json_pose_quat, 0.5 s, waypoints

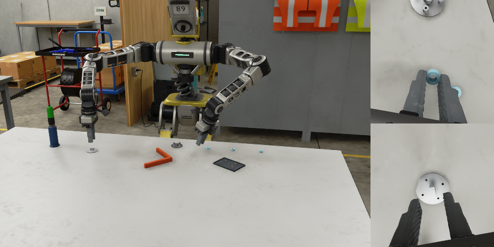R 522 -344 63, 0 0 -100, 98 19 0, 30. L 426 153 45, -19 -34 -92, -87 50 0, 17. Base. Camera 2005 431 697, -92 -20 -33, -21 98 -1
{"right": {"position": [0.522, -0.344, 0.063], "rotation": [0.001, 0.637, 0.770, -0.002], "gripper": 0.030}, "left": {"position": [0.426, 0.153, 0.045], "rotation": [0.173, 0.489, -0.849, 0.101], "gripper": 0.017}, "base": [0.000, 0.000, 0.000]}

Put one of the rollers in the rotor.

{"right": {"position": [0.522, -0.344, 0.062], "rotation": [0.001, 0.638, 0.770, -0.002]}, "left": {"position": [0.408, 0.065, 0.044], "rotation": [0.216, 0.482, -0.839, 0.128], "gripper": 0.000}}
